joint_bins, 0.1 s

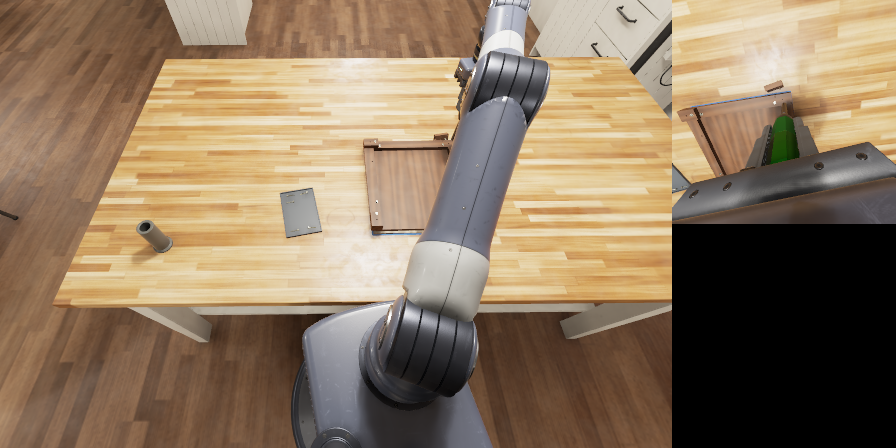R joints 33 67 25 0 88 -29, 615 -356 931, 0 0 -100, -6 -100 0, 30. Torso joints 471. Base. Camera 8 137 1481, 50 -11 -86, -22 -98 0

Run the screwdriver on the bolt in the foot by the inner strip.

128 127 129 128 128 128 0 128 128 128 128
